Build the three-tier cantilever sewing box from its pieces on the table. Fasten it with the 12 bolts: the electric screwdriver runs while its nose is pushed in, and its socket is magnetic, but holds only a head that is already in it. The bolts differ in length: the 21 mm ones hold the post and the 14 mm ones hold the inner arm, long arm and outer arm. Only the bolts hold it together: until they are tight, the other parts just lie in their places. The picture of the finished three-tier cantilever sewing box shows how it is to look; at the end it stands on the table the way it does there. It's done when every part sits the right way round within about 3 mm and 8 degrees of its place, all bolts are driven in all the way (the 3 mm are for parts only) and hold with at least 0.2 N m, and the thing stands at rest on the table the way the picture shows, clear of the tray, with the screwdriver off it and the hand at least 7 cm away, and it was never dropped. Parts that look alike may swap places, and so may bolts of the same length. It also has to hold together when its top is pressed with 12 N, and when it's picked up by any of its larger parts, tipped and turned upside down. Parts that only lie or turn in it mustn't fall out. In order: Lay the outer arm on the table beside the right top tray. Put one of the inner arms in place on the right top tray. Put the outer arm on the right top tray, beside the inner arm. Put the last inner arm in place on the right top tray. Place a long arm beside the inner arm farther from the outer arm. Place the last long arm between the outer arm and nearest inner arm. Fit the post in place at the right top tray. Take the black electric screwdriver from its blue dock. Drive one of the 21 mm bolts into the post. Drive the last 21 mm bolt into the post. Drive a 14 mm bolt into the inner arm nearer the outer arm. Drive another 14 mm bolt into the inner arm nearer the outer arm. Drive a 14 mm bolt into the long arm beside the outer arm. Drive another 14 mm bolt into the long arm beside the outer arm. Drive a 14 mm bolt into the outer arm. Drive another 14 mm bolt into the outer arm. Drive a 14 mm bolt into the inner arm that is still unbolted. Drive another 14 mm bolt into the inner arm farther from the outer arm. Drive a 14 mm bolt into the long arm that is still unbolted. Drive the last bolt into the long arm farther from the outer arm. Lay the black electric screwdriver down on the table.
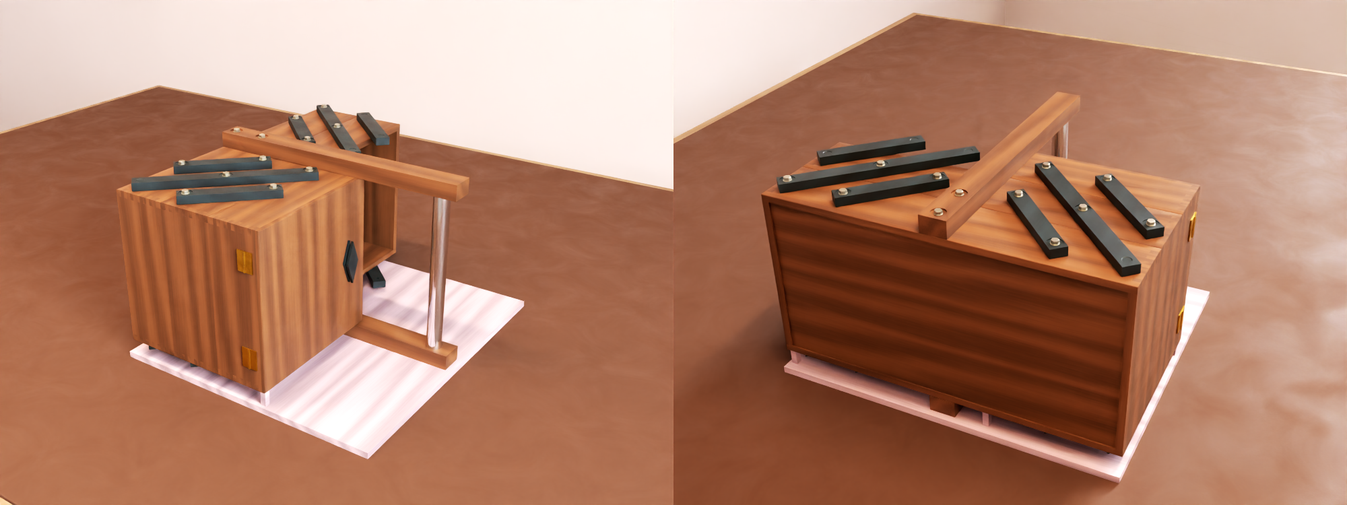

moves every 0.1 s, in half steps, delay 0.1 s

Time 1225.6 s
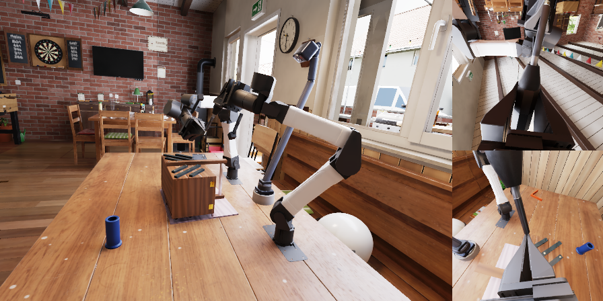C514 R485536476547541422431463439001 L489510474438485577426479436034

R526460505486492495500 L497476494503496510500
R516464506488494495500 L494478495503496508500
R512464505490498495500 L492482495
L492486495501496506500
R513458507486496495500 L492488495
R519452510480492498500
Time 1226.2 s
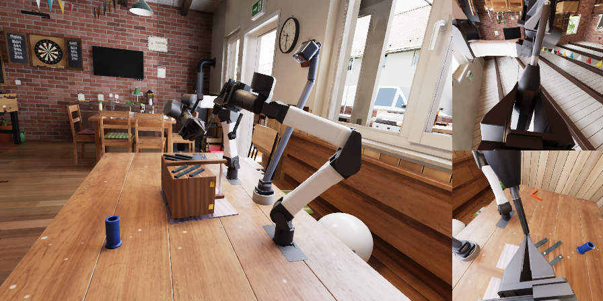C514 R485536476547541422430464439001 L489510475438485577426479436034

R521450512476488500500
R523450512476486502500
R521452512478488502500
R515458510484492500500
R511462507488496499500
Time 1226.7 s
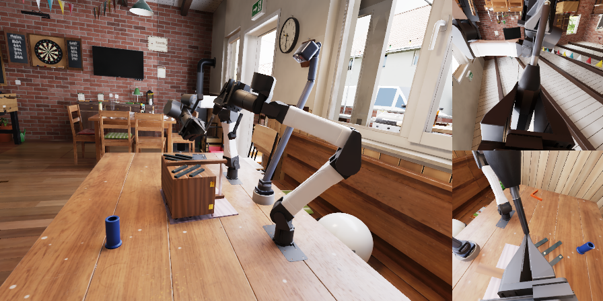C514 R485536476547541422430462439001 L489510475438485577426479436034

R509462507
R511460507486496499500
R517452512480492500500
R521448514476488502500
hold
R519452514478490502500
R513458509484494500500
R511460507488496499500
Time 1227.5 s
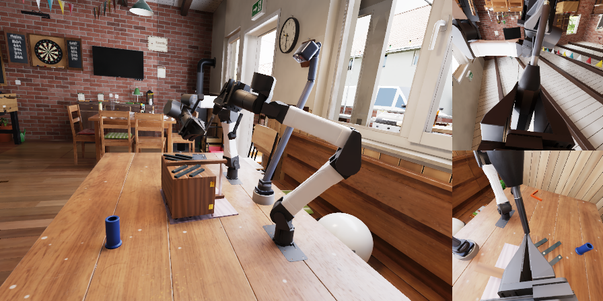C514 R485536476547541422431461439001 L489510475438485577426479436034

R516462504490496497500
R522458504488494495500
R525452507482490496500
R527448509480488496500
R529448509
R527450507482488494500
R524458504487492493500
R520462502490496495500
R514462505488496499500
R511462507486496501500
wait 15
R514464505488494501500 L492486495
R514468501492496497500 L496476496503496510500
R516472498495498491500 L501470494505496513500
R522464500491494491500
R526458503487492491500 L498474496503496510500
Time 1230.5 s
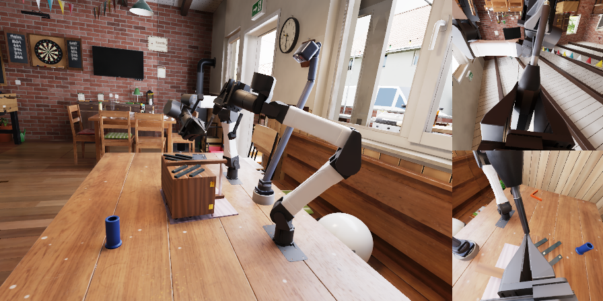C514 R485536476547541422430463439001 L489510475438485577426479436034

R520460504489494493500 L496478496
R514462503491498493500 L494482495501496508500
R512462505 L494484495501496506500
R514458505488496495500 L492488495
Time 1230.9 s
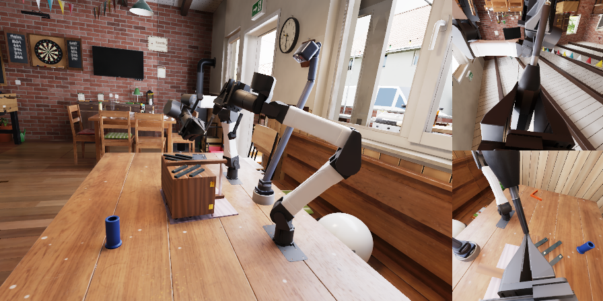C514 R485536476547541422429465439001 L489510475438485577426479436034

R519452508482492498500
R523446512476488500500
R525446513476486502500
R523448512
R519454510482492500500
R513460507486496499500
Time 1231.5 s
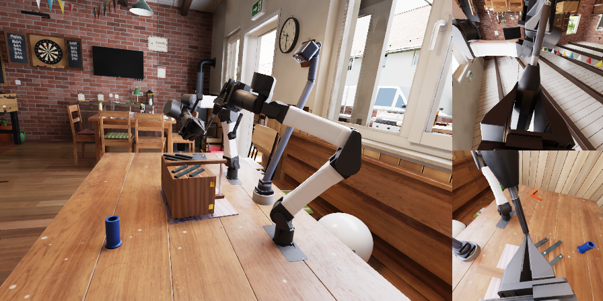C514 R485536476547541422430463439001 L489510475438485577426479436034

R511460507
hold
R517454510482492500500
R521450514476488502500
R521448514
R519450514
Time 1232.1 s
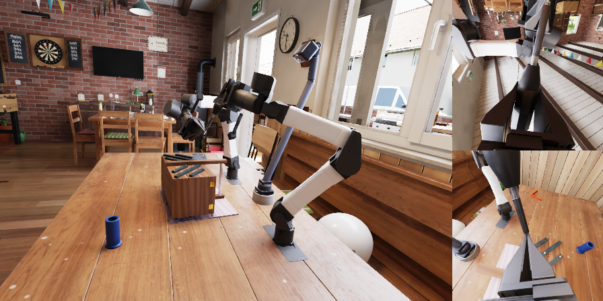C514 R484536476547541421430463439001 L489510475438485577426479436034

R515456512482492500500
R511460509486496499500
R516462506488496497500
R520460504488494495500
R528454505484490494500
R529448507480488496500
R531448507478486496500
R531448507480488494500
R528454503487490493500
R522458502491494493500
R518460504488496497500
R514460505488496499500
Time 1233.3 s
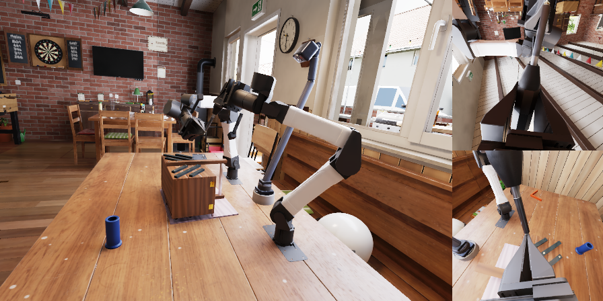C514 R485536476547541422430463439001 L489510475438485577426479436034

R513460507486494501500
hold
R514460505
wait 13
R519452508482492500500 L490500495500494500500
R531436511476488498500 L482520496497494494500
R541420514470482495500 L476542496493492485500
R552406519465478492500 L468564495492492477500
R562392524459474492500 L464582496489492471500
R570382527455470489500 L464596496487490467500
R573376529453468489500 L466602497487490465500
hold
R573378531 L466600495
hold
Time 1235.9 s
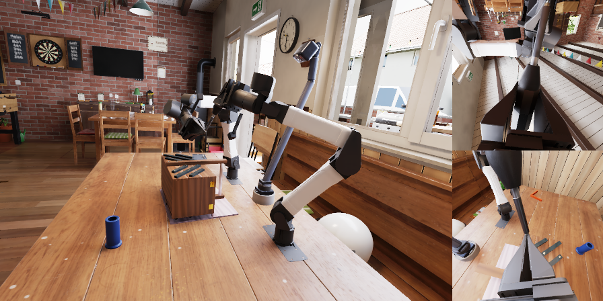C514 R485535476547540421430462439001 L488512475438488577426479437034

R558398526463474492500 L475570493492492475500
R533434515476486496500 L489522491499494494500
R513462507488494499500 L503480490503496510500
R500484502498498502500 L515448489508498521500
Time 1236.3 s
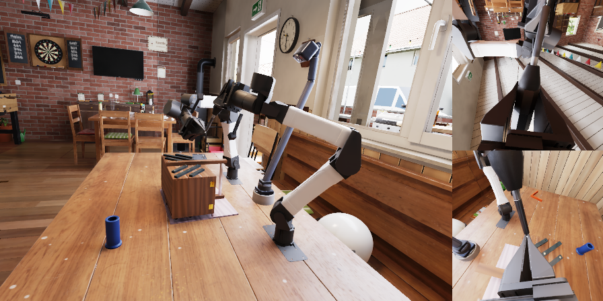C514 R485536476548540422431462439001 L488512475437487577426480436034

R494498497502502504500 L517434492507498527500
R490504497505504507500 L515430489507496529500
R490508495505506507500 L515428487507496529500
R490510495507506507500 L514428485
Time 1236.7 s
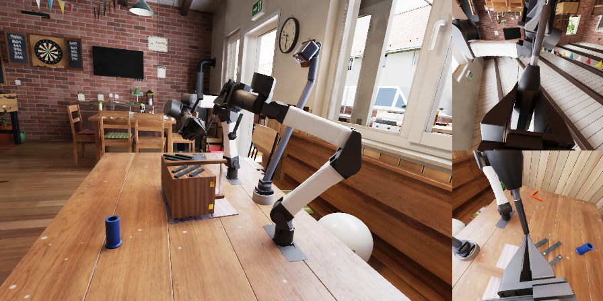C514 R485536476547541422431463439001 L489510474438485577426480436034

R490510495 L512428485
L513428487
hold
R492508497
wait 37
R492506497504504504515
R492506497504504504513
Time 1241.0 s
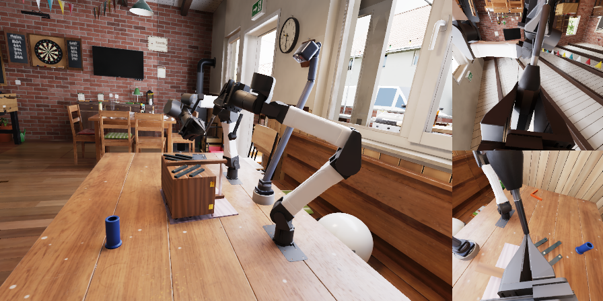C514 R484537476546542422431462439005 L489511474437486577426480436034

hold
hold
R496496504500500502500
R497482514494496499500
R491476525490492503500
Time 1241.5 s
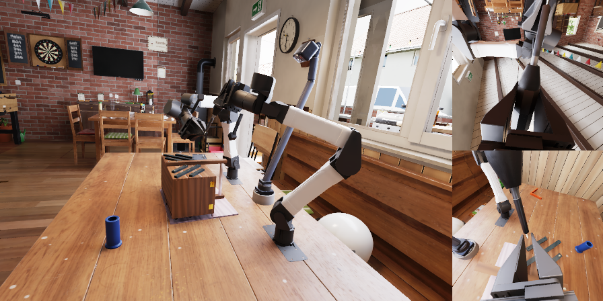C514 R484537476545543422430462439014 L489511474437486577426480436034

R479476534485488511500
R459502528480486524500
R440552512478484544500
R432586497476480560500 L503434488512490521500
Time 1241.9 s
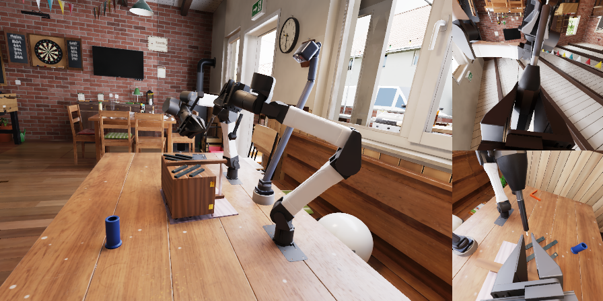C514 R481535480545542421435454439014 L489511474437486577426480436034

R427594485471478571500 L483446488515480508500
R422590478464478583500 L461466492521468492500
R418586478461478589500 L438490498522456476500
R418580478459480590500 L425514505521450466500
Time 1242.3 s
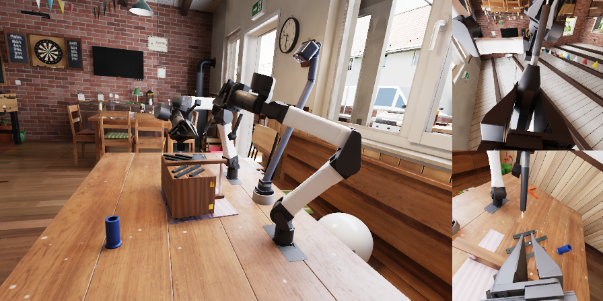C514 R473545479541543420454433441014 L486512475433487573428484432034

R422580478461480589500 L423526508520446464500
R426580479466482581500 L429530509517448470500
R432576479473486570500 L439528510514456479500
R439566484478490556500 L457508508
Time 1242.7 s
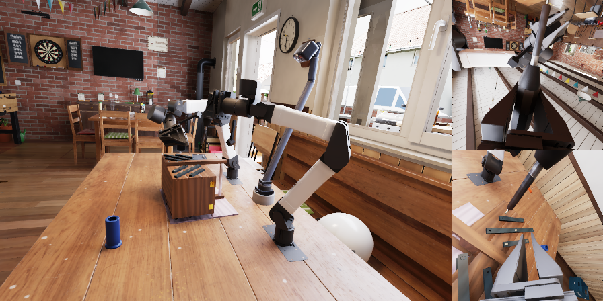C514 R464552476533541415486413452014 L477527479420507560440500420034

R449556489485492545500 L478480500519478510500
R457546492488496535500 L494464495
R464542494493498525500 L500458496520492522500
R472538495 L502444498
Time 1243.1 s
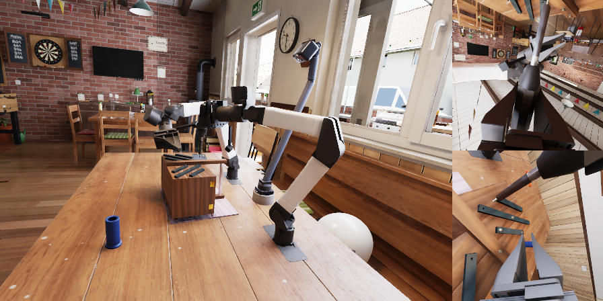C514 R459556475528540413506409460014 L473537480416516551449504414034

L502424498
R482534498501500506500
L502404500523498532500
R484532498
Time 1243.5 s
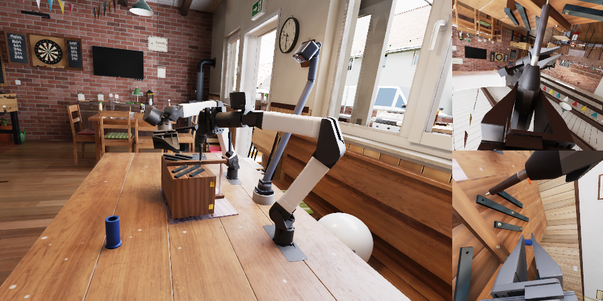C514 R458557474527540412511408462014 L473540480415517550449504414034

L502410500
hold
hold
hold
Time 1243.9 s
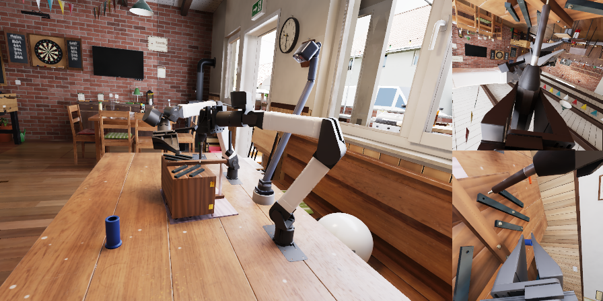C514 R458558474527540412511408462014 L474539480415516551449504414034

hold
hold
hold
hold
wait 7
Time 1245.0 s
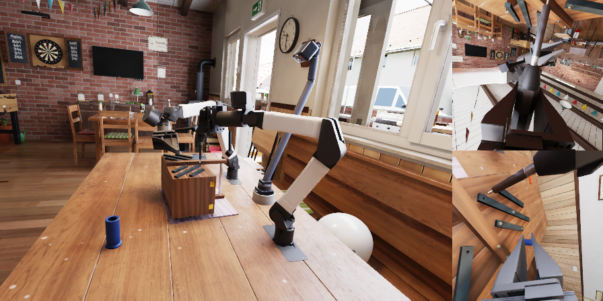C514 R458558474527540412511408462014 L474539480415516551449504414034

hold
hold
hold
hold
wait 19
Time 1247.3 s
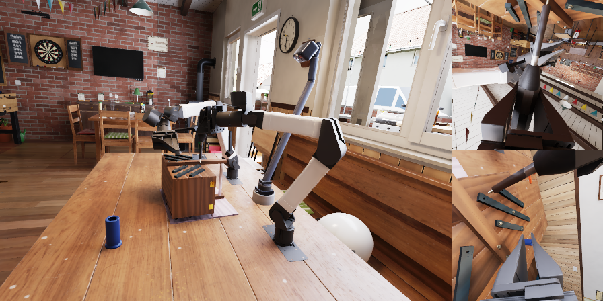C514 R458558474527540412511408462014 L474539480415516551449504414034

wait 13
L496418502520498526500
L489424509518500524500
L485428513
L480430514518500522500
